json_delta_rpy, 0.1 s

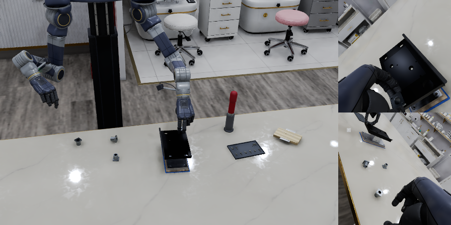R 423 -270 163, 14 11 -98, 75 63 18, 18, tips 15 24 125, 15 70 125, 6 44 74, -10 40 66, -21 39 59. L 627 286 104, 0 0 -100, -100 9 0, 21, tips 15 -28 124, 24 -65 125, 6 -65 125, -10 -43 56, -22 -41 51. Base. Camera 1972 -73 1149, -80 18 -57, 21 98 2

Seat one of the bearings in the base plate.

{"left": {"grip": 0.07}}
